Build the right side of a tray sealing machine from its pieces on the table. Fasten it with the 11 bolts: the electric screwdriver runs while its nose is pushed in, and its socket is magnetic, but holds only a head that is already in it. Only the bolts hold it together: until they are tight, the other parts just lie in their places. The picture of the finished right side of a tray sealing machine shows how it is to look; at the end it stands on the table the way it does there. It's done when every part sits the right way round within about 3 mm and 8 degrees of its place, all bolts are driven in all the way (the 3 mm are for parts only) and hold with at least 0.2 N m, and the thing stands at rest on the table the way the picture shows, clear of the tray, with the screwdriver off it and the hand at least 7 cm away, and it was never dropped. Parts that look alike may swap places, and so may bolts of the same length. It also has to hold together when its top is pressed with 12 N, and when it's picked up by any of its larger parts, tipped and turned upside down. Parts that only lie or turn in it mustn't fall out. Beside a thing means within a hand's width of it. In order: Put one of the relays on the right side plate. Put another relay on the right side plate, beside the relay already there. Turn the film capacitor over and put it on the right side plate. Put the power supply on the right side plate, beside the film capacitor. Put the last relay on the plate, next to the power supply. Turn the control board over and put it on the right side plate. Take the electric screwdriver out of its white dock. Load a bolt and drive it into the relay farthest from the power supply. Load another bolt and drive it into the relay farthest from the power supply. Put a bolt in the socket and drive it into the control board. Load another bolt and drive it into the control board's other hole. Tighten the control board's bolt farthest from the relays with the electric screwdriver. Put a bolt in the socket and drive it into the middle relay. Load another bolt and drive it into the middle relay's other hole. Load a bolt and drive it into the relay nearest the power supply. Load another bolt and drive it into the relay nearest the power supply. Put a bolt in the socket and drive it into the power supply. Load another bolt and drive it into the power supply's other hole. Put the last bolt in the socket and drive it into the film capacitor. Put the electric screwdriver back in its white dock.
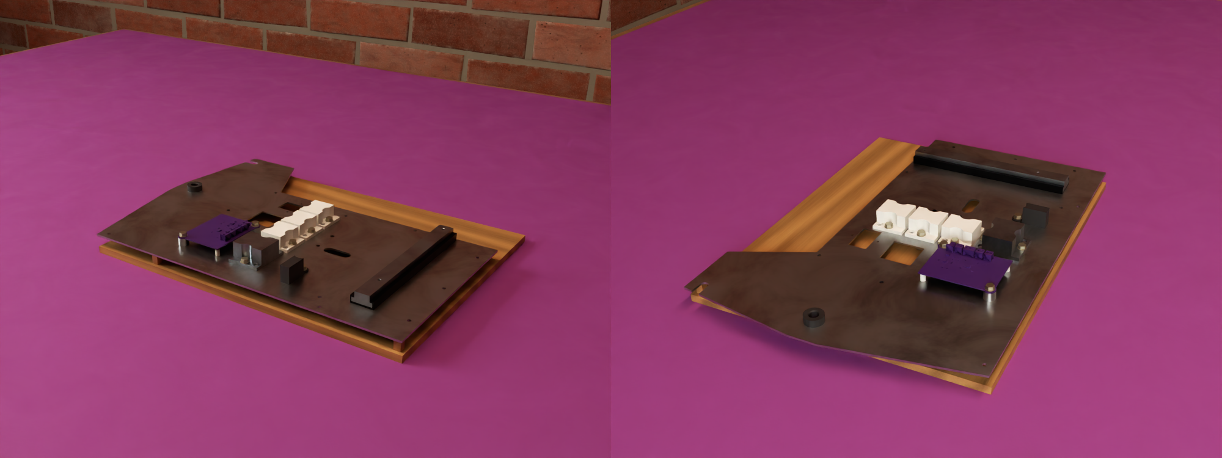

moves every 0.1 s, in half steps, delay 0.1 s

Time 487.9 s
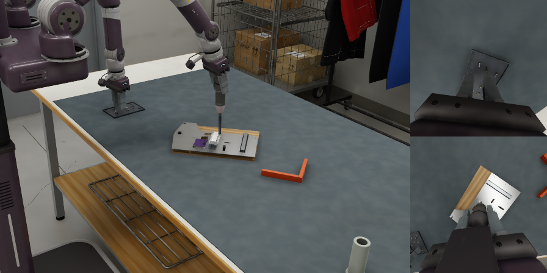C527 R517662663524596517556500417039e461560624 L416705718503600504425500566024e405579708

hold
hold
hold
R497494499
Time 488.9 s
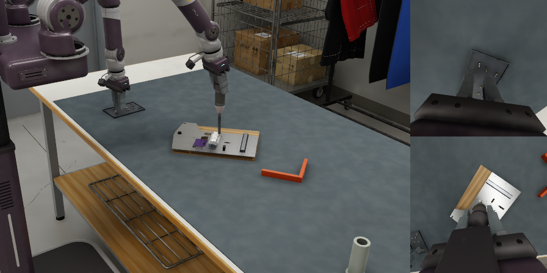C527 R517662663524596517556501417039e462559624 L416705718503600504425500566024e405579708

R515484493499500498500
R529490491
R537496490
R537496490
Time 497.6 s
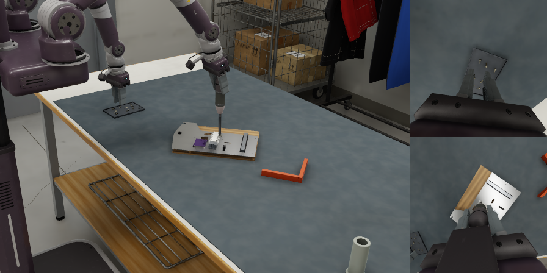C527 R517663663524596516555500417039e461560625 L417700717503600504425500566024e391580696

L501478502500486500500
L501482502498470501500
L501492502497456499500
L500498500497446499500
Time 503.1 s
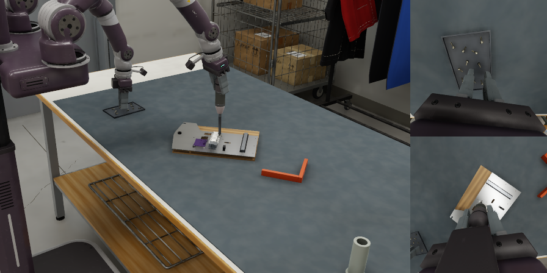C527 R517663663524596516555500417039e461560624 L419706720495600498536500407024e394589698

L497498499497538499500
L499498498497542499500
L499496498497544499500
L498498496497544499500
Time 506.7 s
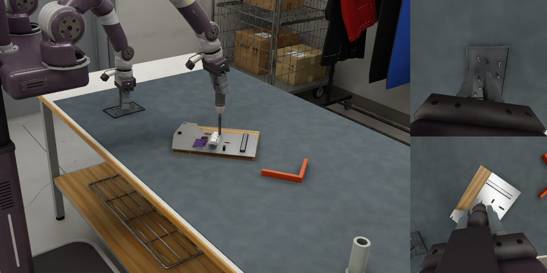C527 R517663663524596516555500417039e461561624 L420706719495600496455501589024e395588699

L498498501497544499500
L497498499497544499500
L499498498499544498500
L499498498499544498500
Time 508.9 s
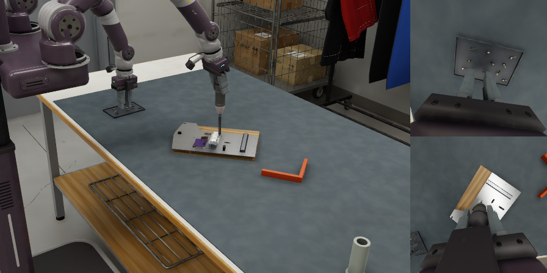C527 R517663663524596516555500417039e461560625 L421706719496600496578506563024e395588699

L497498499499544498500
L499498498499546498500
L499498498497546499500
L499498498497544499500
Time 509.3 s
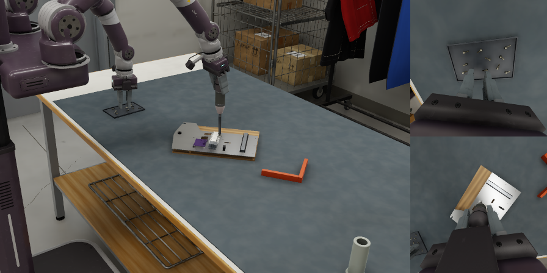C527 R517663663524596516555500417039e461560625 L421706719496600496594505533024e395588699

L497498499498544496500
L497498499498544496500
L499498498499544498500
L499498498499544498500
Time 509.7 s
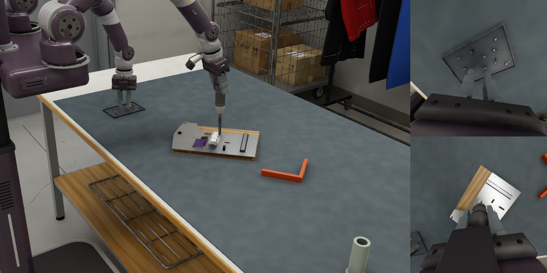C527 R517663663524596516555500417039e461560625 L421706719496600495600504500024e395588699

L500496500499544498500
L500496500498544496500
L497498499498544496500
L497500499499540498500
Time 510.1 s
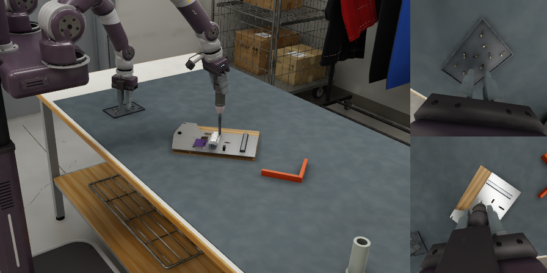C527 R517663663524596516555500417039e461560625 L421706719496600496594502466024e395588699

L499498498499536498500
L499498498499528498500
L499498498500518500500
L497498499500508500500
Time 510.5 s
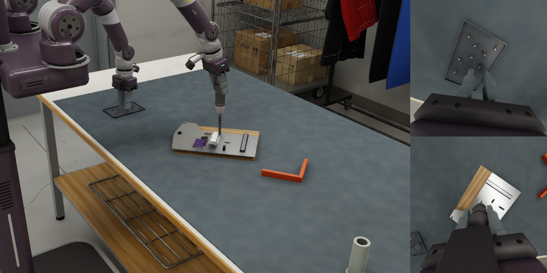C527 R517663663524596516555500417039e461560625 L421706719497600496581500442024e395588699

hold
hold
hold
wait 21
R497498499
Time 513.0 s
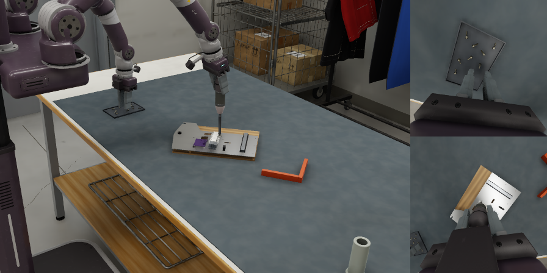C527 R517663663524596516555500417039e461560625 L421706719496600496579500439024e395588699

R499504498
R499506498
R499508498
R497510499
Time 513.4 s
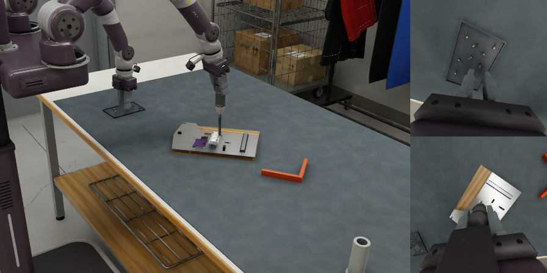C527 R517664663524596516556500417039e462561625 L421706719496600496579500439024e395588699

hold
R500506500
hold
hold
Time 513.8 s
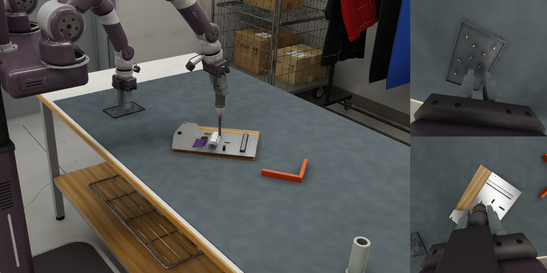C527 R517664663524596516555500417039e462562625 L421706719496600496579500439024e395588699

R499506498
R498508496
hold
R498506496
R497506497
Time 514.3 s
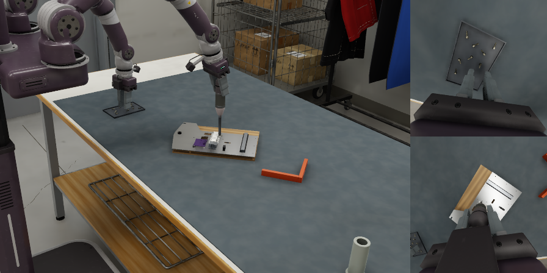C527 R517664663524596516556500417039e462562625 L421706719496600496579500439024e395588699

R496508495
hold
R497508497
R497508499
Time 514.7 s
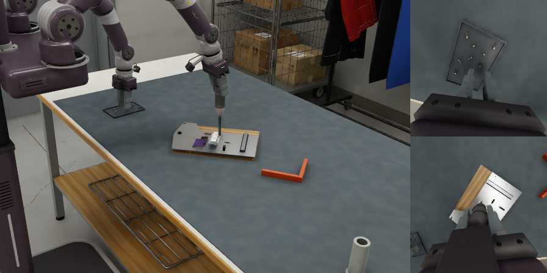C527 R517664663525595517556500417039e462561625 L421706719496600496579500439024e395588699

hold
R499508498
hold
hold
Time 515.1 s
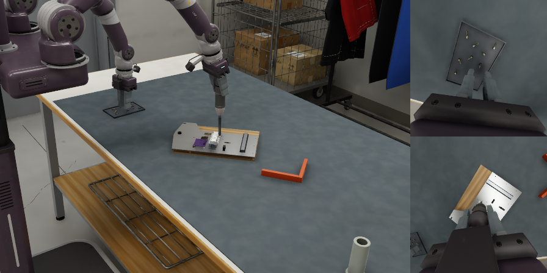C527 R517664663524596516555500417039e462562625 L421706719496600496579500439024e395588699

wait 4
L500500500500500500487
L502504499e497510497
L501508497
L499508498
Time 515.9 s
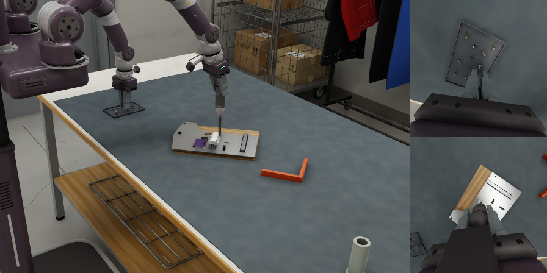C527 R517664663524596516555500417039e462562625 L421707719496600496579500439011e395589699

L499508498
L500510500
L500512500
L500510500500500500503
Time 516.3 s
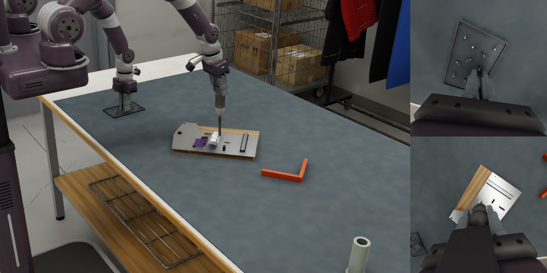C527 R517664663524596516555500417039e462562625 L421709719496600496579500439011e395591699

L499508498
L499506498500500500496
L499504498
hold
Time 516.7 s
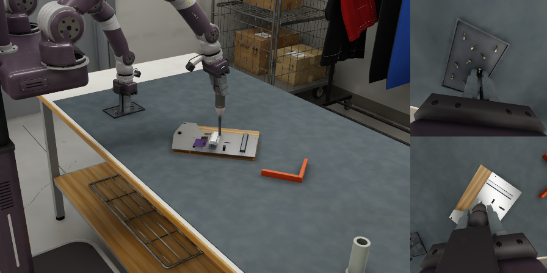C527 R517664663524596516555500417039e462562625 L421711719496600495579500439008e396594699

L499498498
hold
L500498500
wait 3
L499500498500500500491
hold
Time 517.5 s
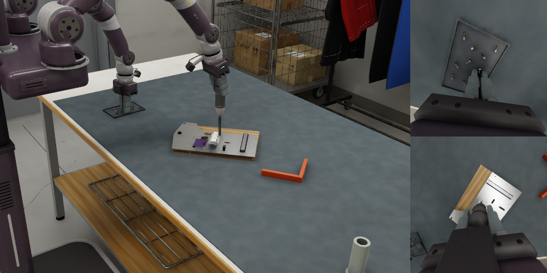C527 R517664663524596516555500417039e462562625 L421711719496600495579500439008e396593699

L500498500
hold
hold
hold
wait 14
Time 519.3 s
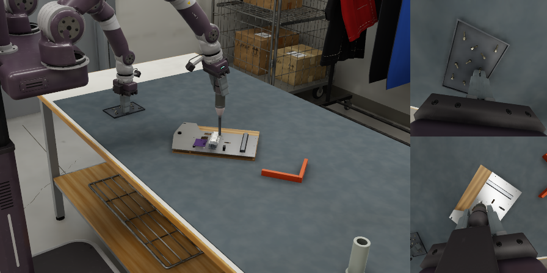C527 R517664663524596516555500417039e462562625 L421711719496600495579500439002e396594699

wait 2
R498506496
R498500496
R499494498
R497494499
R497494499
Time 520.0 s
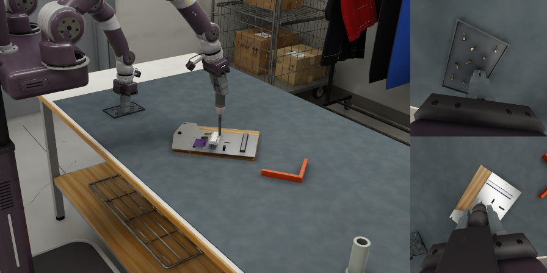C527 R517663663524596516555500417039e461561625 L421711719496600495579500439002e396593699

hold
hold
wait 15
R499498498
R499502498
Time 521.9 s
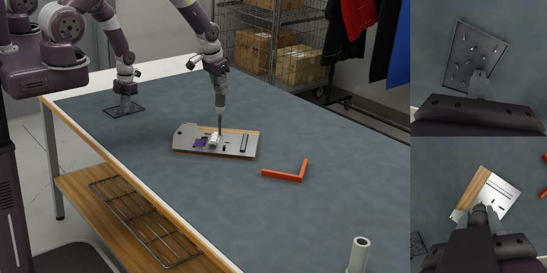C527 R517663663524596516556500417039e461561625 L421711719496600495579500439002e396593699

R499506498
R497508499
hold
R500506500
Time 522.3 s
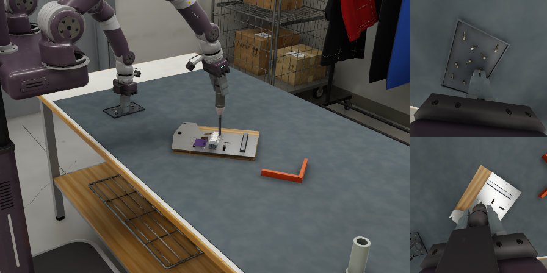C527 R517664663524596516555500417039e462561625 L421711719496600495579500439002e396593699

hold
R500506500502500499500
R499508498
hold
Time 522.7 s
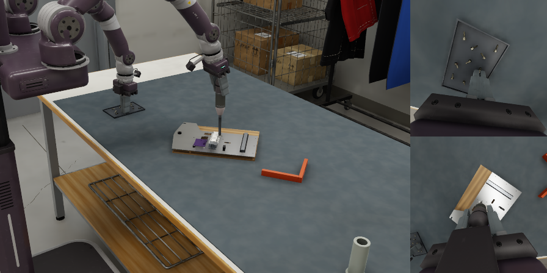C527 R517664663524596516555500417039e462562625 L421711719496600495579500439002e396594699

R499506498
R499506498
R498506496
R497508497
R497508497
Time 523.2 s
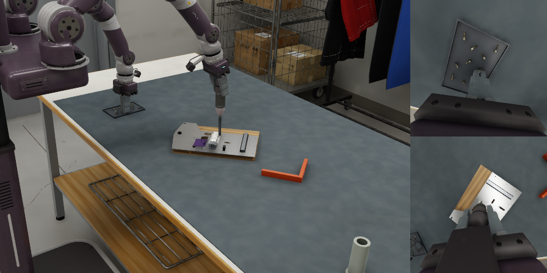C527 R517664663524596516555500417039e462562625 L421711719496600495579500439002e396594699

R497506497
hold
R497508499
R498508501
hold
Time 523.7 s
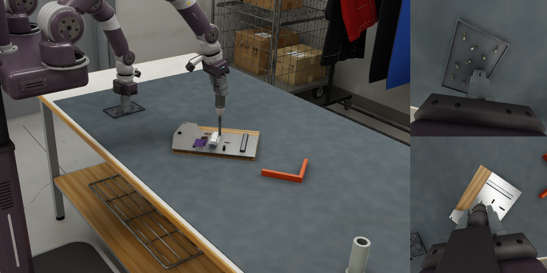C527 R517664663524596516555500417039e462562625 L421711719496600495579500439002e396594699

R500508500
hold
hold
R499506498
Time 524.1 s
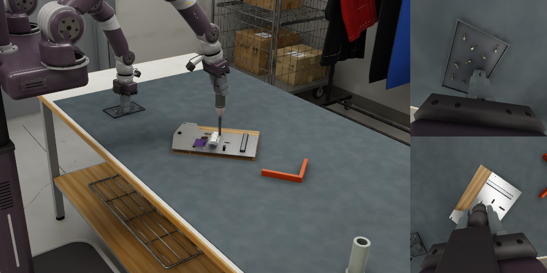C527 R517664663524596516555500417039e462562625 L421711719496600495579500439002e396594699

hold
R498508496
hold
R497508497
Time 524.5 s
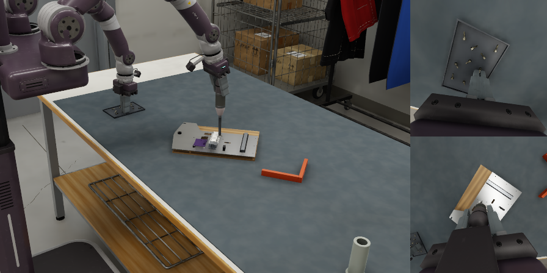C527 R517664663524596516556500417039e462562625 L421711719496600495579500439002e396594699

hold
R497508497
hold
R497508499
hold
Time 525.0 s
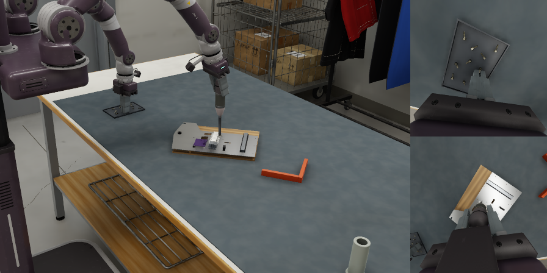C527 R517664663525596517555500417039e462562625 L421711719496600495579500439002e396594699

hold
R499508498
hold
hold
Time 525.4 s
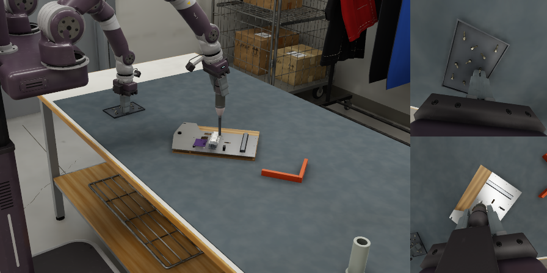C527 R517664663524596516555500417039e462562625 L421711719496600495579500439002e396594699

hold
hold
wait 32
R497502499
R497496499
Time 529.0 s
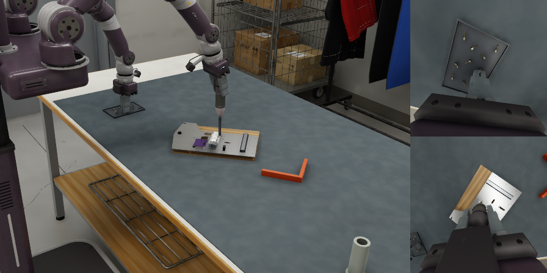C527 R517664663524596516555500417039e462562625 L421711719496600495579500439002e396594699

R499492498
R499490498
R497490499
hold
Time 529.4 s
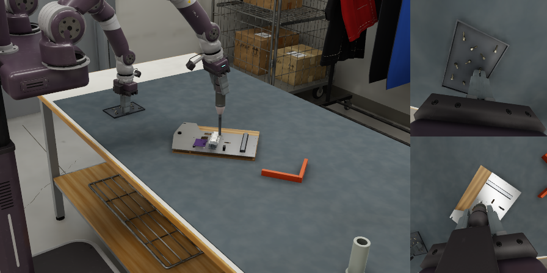C527 R517663663524596516555500417039e461561624 L421711719496600495579500439002e396593699

hold
hold
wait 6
R499498498
R499504498
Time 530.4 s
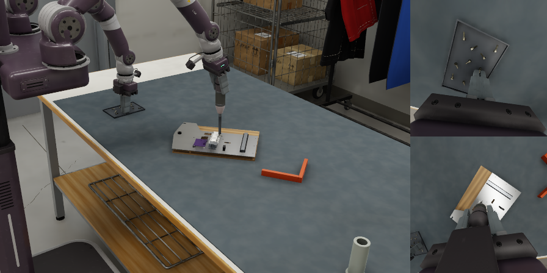C527 R517663663524596517555500417039e461560624 L421711719496600495579500439002e396593699

R498508496
R497508499
R497510499
hold
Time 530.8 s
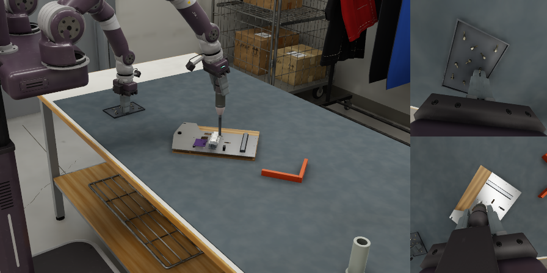C527 R517664663525596516555500417039e462561624 L421711719496600495579500439002e396593699

R500506500
R500506500
hold
R499508498
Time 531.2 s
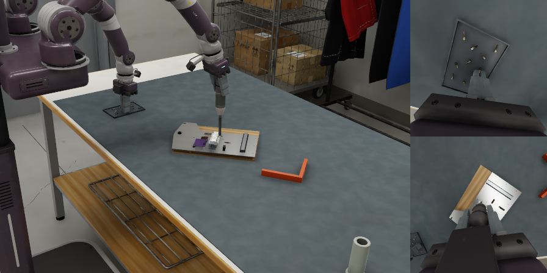C527 R517664663524596516555500417039e462562625 L421711719496600495579500439002e396594699

hold
R498506496
hold
R496508495
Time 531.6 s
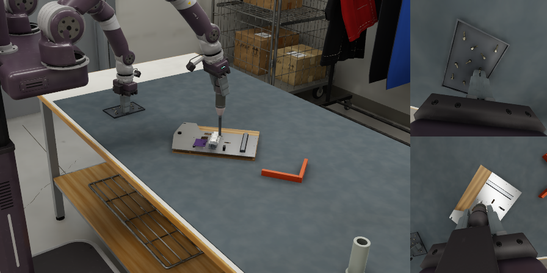C527 R517664663524596516555500417039e462562625 L421711719496600495579500439002e396594699

hold
R495508498
hold
hold
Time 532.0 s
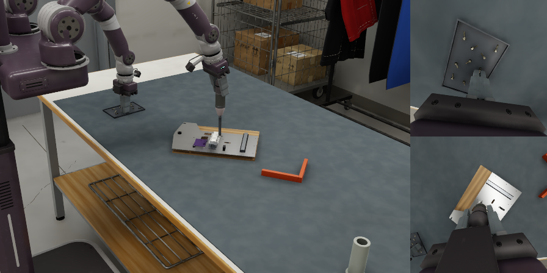C527 R517664663525595516555500417039e462562625 L421711719496600495579500439002e396594699

R497508499
R500508500
R500508500
R500508500
